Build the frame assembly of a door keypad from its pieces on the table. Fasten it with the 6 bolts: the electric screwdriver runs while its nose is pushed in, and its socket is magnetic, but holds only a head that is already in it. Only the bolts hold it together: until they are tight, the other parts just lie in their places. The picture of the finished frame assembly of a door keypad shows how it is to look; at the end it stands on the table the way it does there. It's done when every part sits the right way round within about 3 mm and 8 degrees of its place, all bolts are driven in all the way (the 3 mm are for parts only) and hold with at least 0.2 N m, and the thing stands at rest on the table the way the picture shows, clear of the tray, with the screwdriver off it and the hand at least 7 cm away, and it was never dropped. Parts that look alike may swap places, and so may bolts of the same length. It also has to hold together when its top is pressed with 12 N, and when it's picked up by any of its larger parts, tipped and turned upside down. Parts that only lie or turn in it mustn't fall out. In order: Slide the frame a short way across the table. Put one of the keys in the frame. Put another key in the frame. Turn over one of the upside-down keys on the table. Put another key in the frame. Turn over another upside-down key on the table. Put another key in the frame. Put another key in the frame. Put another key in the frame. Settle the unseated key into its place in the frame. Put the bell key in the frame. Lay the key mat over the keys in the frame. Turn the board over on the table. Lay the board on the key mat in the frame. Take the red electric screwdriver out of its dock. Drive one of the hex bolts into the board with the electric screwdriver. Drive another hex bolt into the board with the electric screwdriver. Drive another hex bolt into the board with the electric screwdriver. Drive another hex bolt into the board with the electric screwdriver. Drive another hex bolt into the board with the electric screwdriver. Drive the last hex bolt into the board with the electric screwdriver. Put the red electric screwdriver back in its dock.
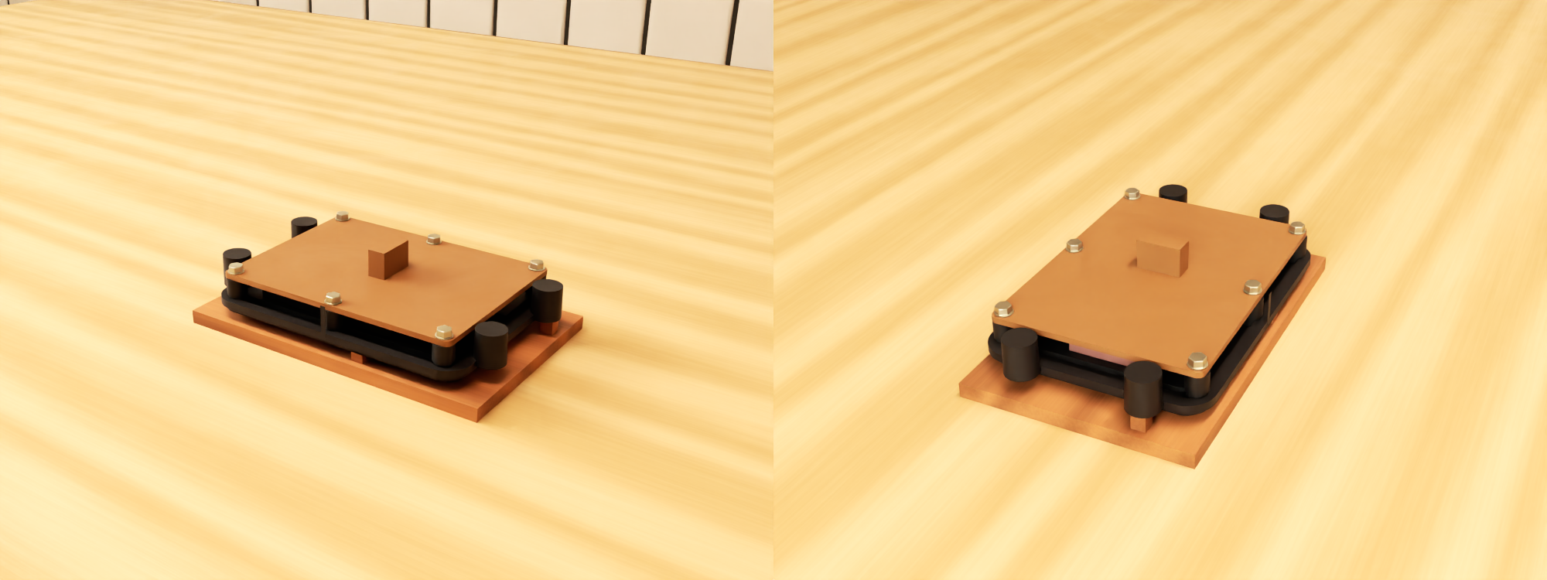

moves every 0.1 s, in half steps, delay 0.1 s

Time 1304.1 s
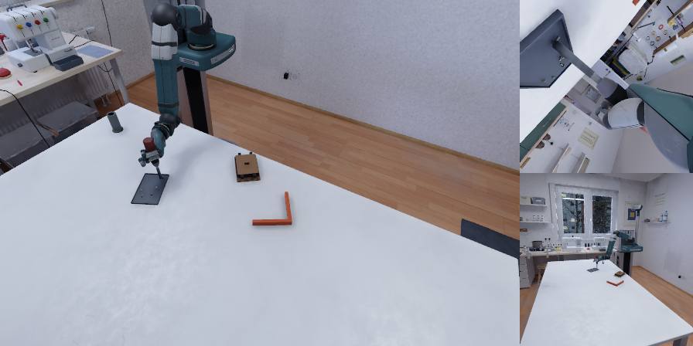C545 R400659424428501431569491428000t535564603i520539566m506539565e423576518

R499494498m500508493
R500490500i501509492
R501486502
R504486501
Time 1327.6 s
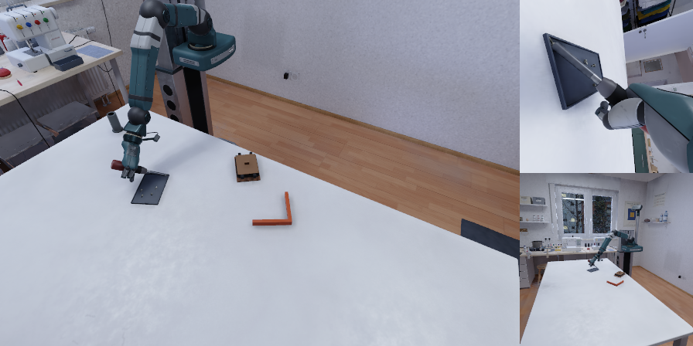C545 R381686428451584479527492404000t535565603i520539566m506539565e413575521

R500494500
R497494499
R496494499
R496492499i501509491
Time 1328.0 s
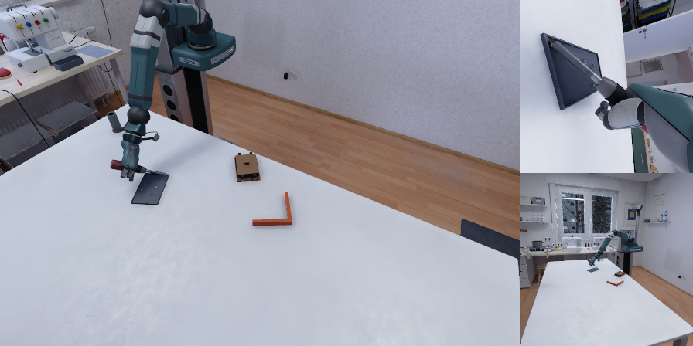C545 R381686428450584479527492404000t535565603i521539566m506539565e413574521

R497488499500500500500
R499482498498498501500
R505476496496496506500
R513472494491490511500
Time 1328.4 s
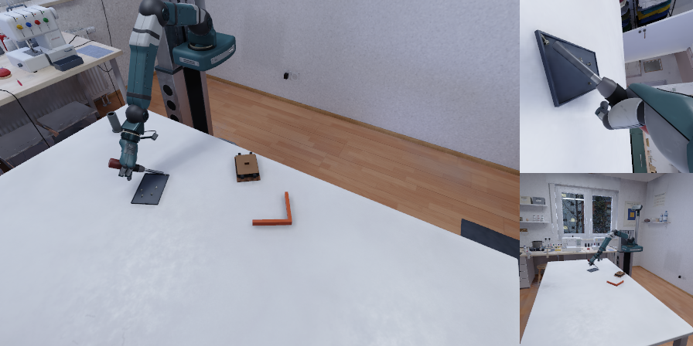C545 R380683428450584479528492404000t535565603i520539566m506539565e413573521

R518470490487486517500
R522470490486484522500
R525470493485484524500
R528468495483484525500
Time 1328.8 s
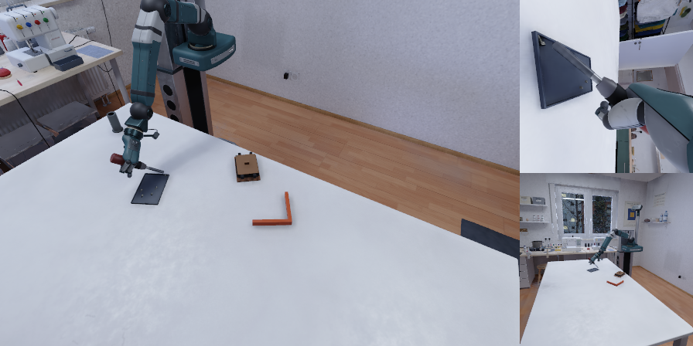C545 R383677425442575467538488408000t535565603i520539566m506539565e415570522

R530466496483484525500
R532468500485486524500
R533470503483486525500
R534470505483486525500
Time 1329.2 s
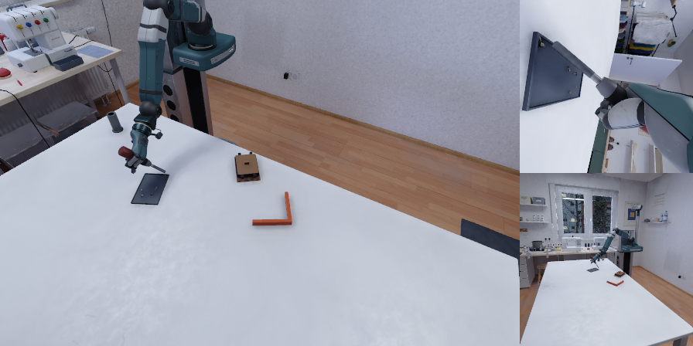C545 R389669424434558451551486415000t535565603i520539566m506539565e418567522

R534472505483488525500
R534474507483488525500
R537476508483490525500
R536478511481490526500m500508493
